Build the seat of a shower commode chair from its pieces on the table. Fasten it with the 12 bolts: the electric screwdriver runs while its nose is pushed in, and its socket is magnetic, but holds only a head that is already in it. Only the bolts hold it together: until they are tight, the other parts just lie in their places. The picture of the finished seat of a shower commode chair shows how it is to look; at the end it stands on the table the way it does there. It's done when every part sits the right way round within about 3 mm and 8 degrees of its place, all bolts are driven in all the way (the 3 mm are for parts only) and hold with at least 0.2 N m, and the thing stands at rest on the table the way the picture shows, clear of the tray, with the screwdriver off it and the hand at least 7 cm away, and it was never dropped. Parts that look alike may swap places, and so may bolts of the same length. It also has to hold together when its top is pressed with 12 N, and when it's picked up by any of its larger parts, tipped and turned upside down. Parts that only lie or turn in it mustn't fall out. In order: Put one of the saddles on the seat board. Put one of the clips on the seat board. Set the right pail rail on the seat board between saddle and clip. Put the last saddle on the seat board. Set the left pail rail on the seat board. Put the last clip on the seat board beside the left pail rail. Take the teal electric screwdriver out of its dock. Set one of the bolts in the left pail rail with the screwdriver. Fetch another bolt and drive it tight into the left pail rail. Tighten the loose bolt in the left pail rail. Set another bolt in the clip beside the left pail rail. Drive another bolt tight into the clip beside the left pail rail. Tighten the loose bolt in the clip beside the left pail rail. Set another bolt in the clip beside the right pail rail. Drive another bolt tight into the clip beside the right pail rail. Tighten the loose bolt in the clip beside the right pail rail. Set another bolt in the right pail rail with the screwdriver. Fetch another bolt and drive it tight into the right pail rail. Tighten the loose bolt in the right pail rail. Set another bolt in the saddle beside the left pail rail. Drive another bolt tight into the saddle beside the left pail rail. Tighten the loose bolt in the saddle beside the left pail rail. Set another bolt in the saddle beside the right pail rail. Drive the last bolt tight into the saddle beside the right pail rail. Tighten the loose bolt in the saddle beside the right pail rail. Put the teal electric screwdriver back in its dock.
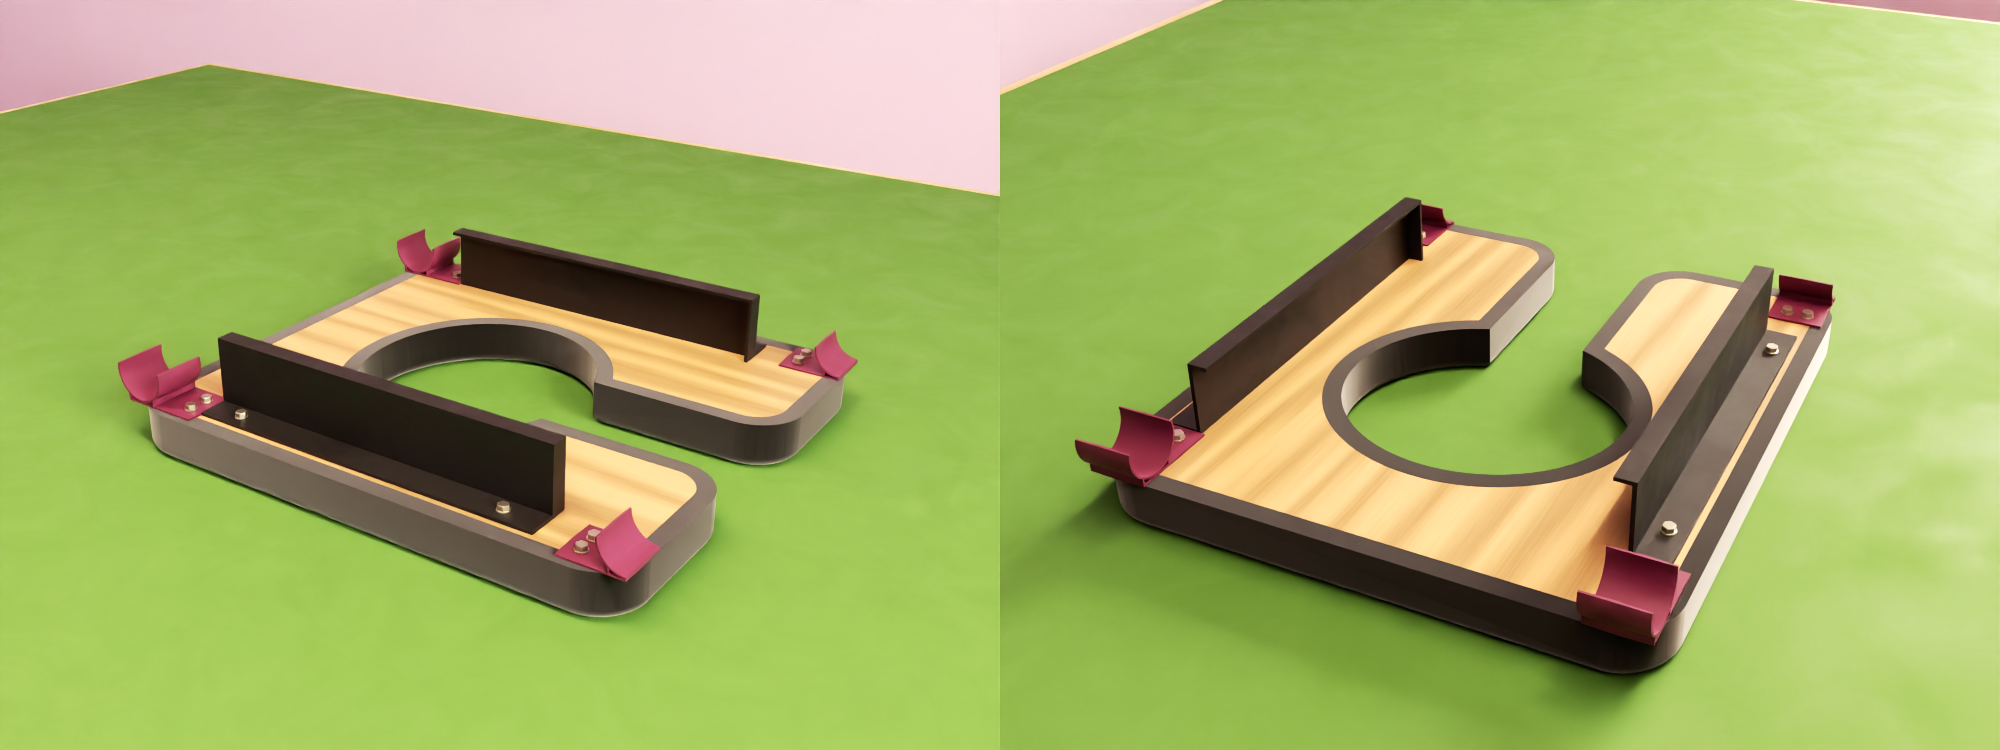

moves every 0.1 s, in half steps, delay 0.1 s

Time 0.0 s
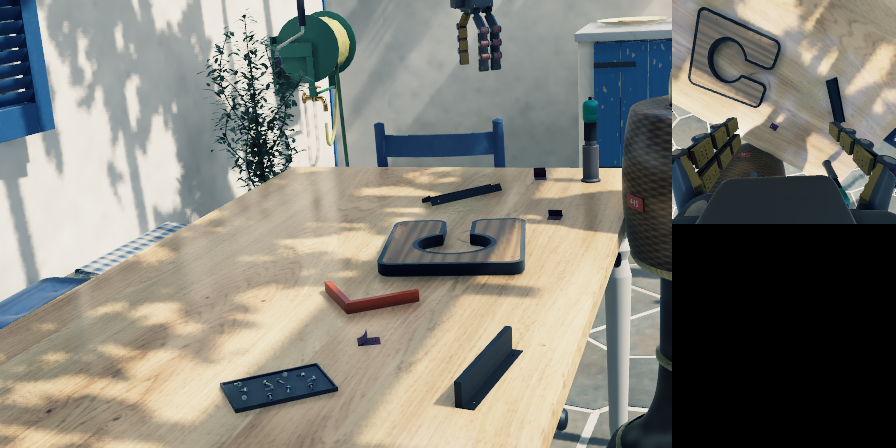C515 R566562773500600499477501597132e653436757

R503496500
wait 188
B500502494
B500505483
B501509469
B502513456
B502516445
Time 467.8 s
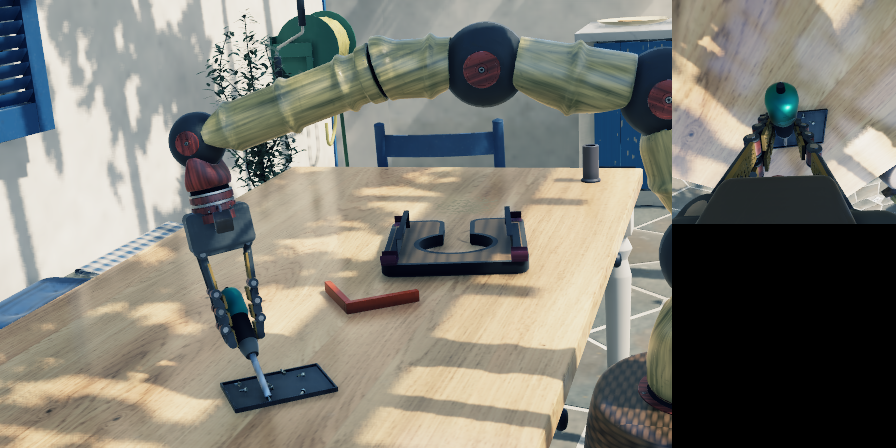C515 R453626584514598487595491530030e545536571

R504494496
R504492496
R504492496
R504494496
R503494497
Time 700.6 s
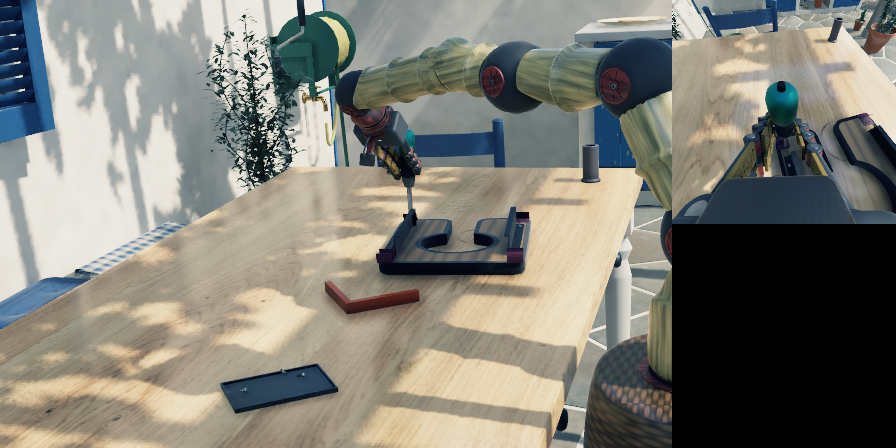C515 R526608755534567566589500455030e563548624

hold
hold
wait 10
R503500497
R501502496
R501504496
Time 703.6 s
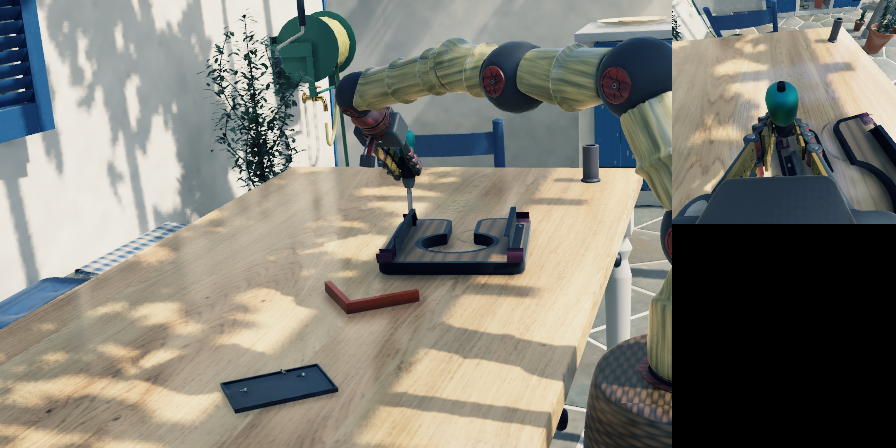C515 R526608755534566567589500455030e563548624

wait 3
R506496497501500501500
R508496497502500507500
R515496495503502514500
R525498493506502522500
R529500492508500529500
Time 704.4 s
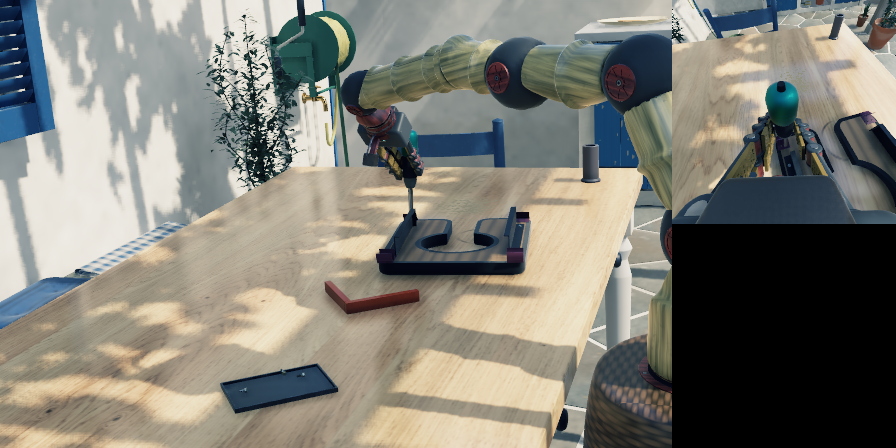C515 R527608755530568567589505454030e566546623

R532502492507500531500
R532504492508500529500
R531504490508502529500
R528500491507502525500
R518496495503502517500
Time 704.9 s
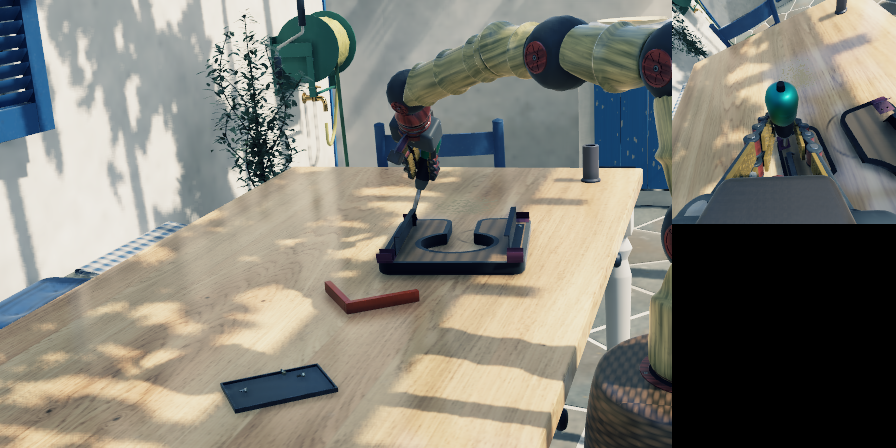C515 R536610752510568573584533457030e579539613

R511490497502502510500
R506484497
R503482497
hold
hold
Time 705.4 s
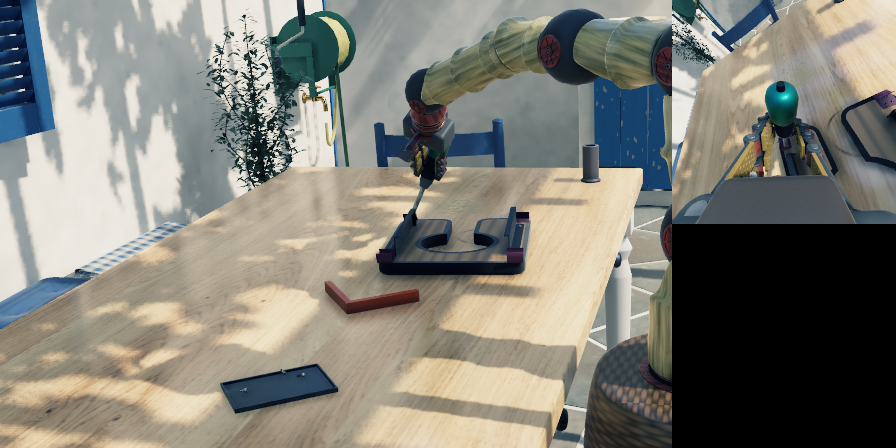C515 R538609752505568573580542456030e583537611

hold
hold
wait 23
R501490496
R501480496
R500464494500498500500
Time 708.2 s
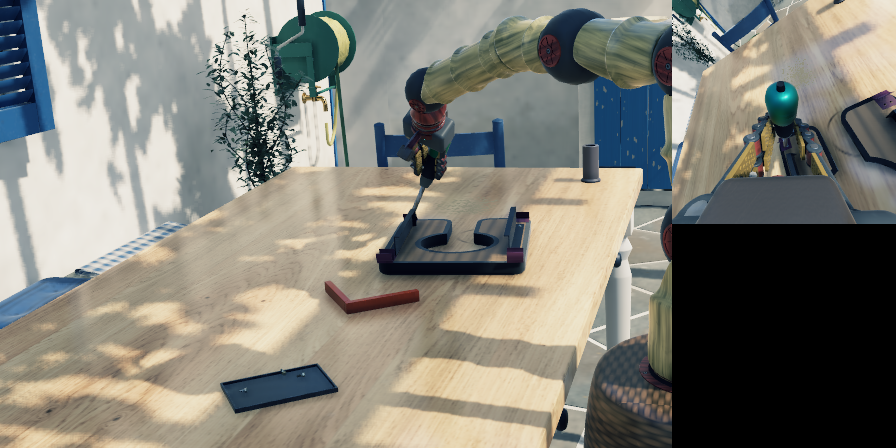C515 R538609752505568573580542456030e583537611

R498448490499498499500
R492436479497498497500
R484434461494496497500
R474442440493494496500
R465454421491494495500
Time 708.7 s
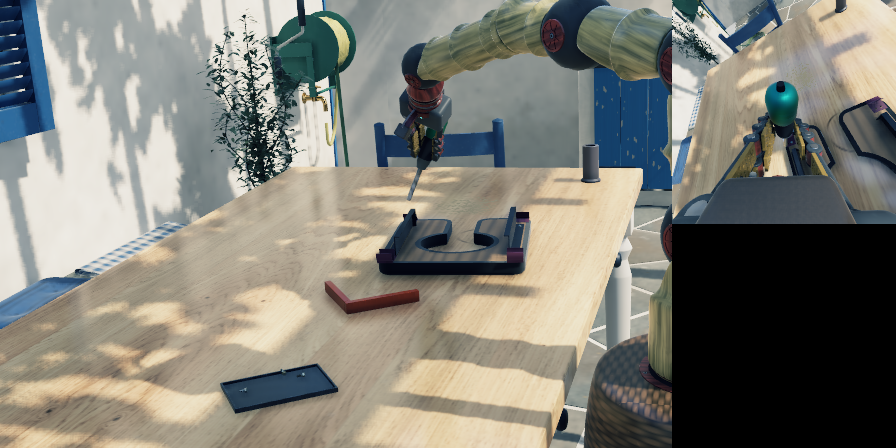C515 R536595746504570572582539457030e584529605

R457468408491496495500
R453478401491496495500e493486458
R454484400493496493500
R456488401493494493500
R456488404494494495500
